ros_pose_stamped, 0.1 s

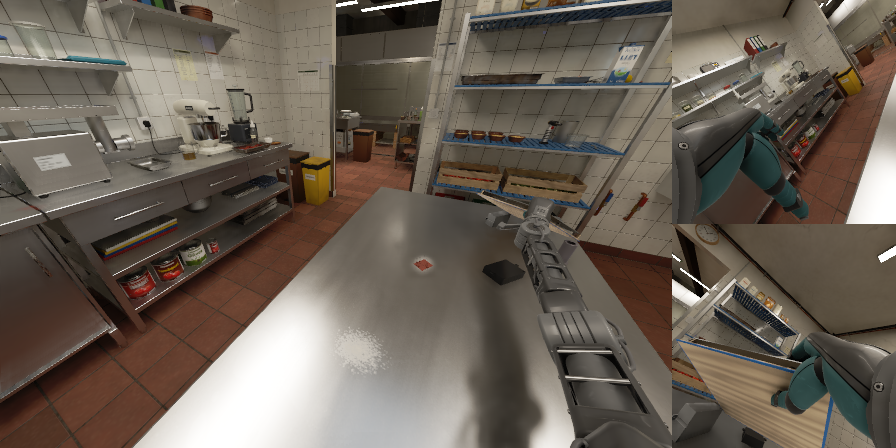R 225 -1111 948, 8 -88 -47, -3 -48 88, 19, tips 15 25 125, 22 60 125, 4 58 124, -12 56 122. L 569 241 900, 47 -17 -87, -80 32 -50, 96, tips 15 12 123, 22 -106 124, 4 -106 125, -12 -107 122. Base. Head -46 30. Camera 223 -64 1327, 60 -62 -50, -71 -70 0
right_pose: {position: {x: 0.2251, y: -1.1115, z: 0.9484}, orientation: {x: 0.858, y: 0.008, z: 0.044, w: 0.512}}
right_gripper: {position: 0.0185}
right_thumb: {thumb_x: 0.0153, thumb_y: 0.0253, thumb_z: 0.1247}
right_index: {index_x: 0.0215, index_y: 0.0597, index_z: 0.1248}
right_middle: {middle_x: 0.0045, middle_y: 0.0580, middle_z: 0.1243}
right_ring: {ring_x: -0.0120, ring_y: 0.0556, ring_z: 0.1217}
left_pose: {position: {x: 0.5693, y: 0.2407, z: 0.9000}, orientation: {x: -0.544, y: 0.798, z: -0.211, w: 0.151}}
left_gripper: {position: 0.0960}
left_thumb: {thumb_x: 0.0150, thumb_y: 0.0122, thumb_z: 0.1230}
left_index: {index_x: 0.0216, index_y: -0.1056, index_z: 0.1241}
left_middle: {middle_x: 0.0041, middle_y: -0.1059, middle_z: 0.1253}
left_ring: {ring_x: -0.0123, ring_y: -0.1067, ring_z: 0.1220}
base: {forward: 0.0000, left: 0.0000, turn_left: 0.000}
head: {pan: -0.795, tilt: 0.529}

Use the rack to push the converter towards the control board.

right_pose: {position: {x: 0.2250, y: -1.1119, z: 0.9497}, orientation: {x: 0.869, y: 0.016, z: 0.045, w: 0.492}}
right_gripper: {position: 0.0038}
right_thumb: {thumb_x: 0.0175, thumb_y: 0.0741, thumb_z: 0.1001}
right_index: {index_x: 0.0198, index_y: 0.0341, index_z: 0.1122}
right_middle: {middle_x: 0.0048, middle_y: 0.0502, middle_z: 0.1212}
right_ring: {ring_x: -0.0119, ring_y: 0.0531, ring_z: 0.1208}
left_pose: {position: {x: 0.5696, y: 0.2400, z: 0.8997}, orientation: {x: -0.544, y: 0.798, z: -0.211, w: 0.151}}
left_gripper: {position: 0.0956}
left_thumb: {thumb_x: 0.0151, thumb_y: 0.0123, thumb_z: 0.1233}
left_index: {index_x: 0.0215, index_y: -0.1051, index_z: 0.1245}
left_middle: {middle_x: 0.0041, middle_y: -0.1056, middle_z: 0.1253}
base: {forward: 0.0000, left: -0.0002, turn_left: 0.000}
